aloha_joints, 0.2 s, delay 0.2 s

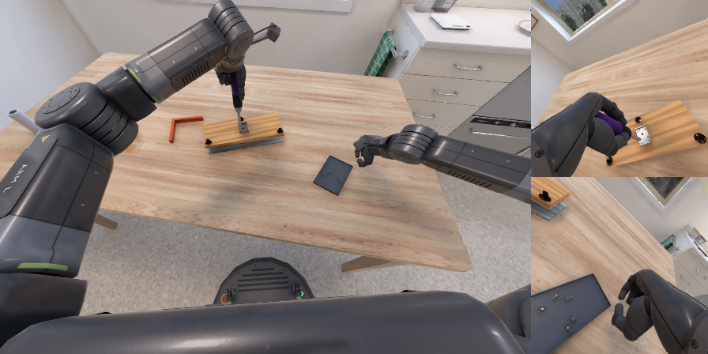R joints 77 75 -89 116 44 -55 63, 471 -353 57, 0 1 -100, 99 -12 0, 1, tips 17 36 106, 18 59 108, 7 44 74, -10 40 66, -21 39 60. L joints 93 11 -76 67 50 -88 72, 649 43 209, -2 -7 -100, -94 -33 4, 17, tips 15 -28 123, 22 -55 124, 5 -65 125, -10 -44 56, -22 -42 51. Torso joints 241. Base. Head -3 53. Camera 109 -7 555, 53 -3 -85, -6 -100 0
[1.615, 0.200, -1.319, 1.176, 0.872, -1.535, 1.260, 0.17, 0.015, -0.028, 0.123, 0.022, -0.055, 0.124, 0.005, -0.065, 0.125, -0.010, -0.044, 0.056, -0.022, -0.042, 0.051, 1.339, 1.315, -1.560, 2.025, 0.776, -0.968, 1.107, 0.01, 0.017, 0.036, 0.106, 0.018, 0.059, 0.108, 0.007, 0.044, 0.074, -0.010, 0.040, 0.066, -0.021, 0.039, 0.060, 0.241, 0.000, 0.000, 0.000, -0.059, 0.922]

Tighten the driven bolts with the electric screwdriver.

[1.598, 0.282, -1.300, 1.247, 0.969, -1.389, 0.969, 0.02, 0.012, -0.048, 0.116, 0.022, -0.051, 0.122, 0.005, -0.050, 0.118, -0.010, -0.044, 0.056, -0.021, -0.041, 0.051, 1.338, 1.314, -1.561, 2.023, 0.775, -0.967, 1.107, 0.01, 0.017, 0.035, 0.106, 0.018, 0.059, 0.108, 0.006, 0.044, 0.074, -0.010, 0.040, 0.066, -0.021, 0.039, 0.060, 0.242, 0.000, 0.000, 0.000, -0.059, 0.922]
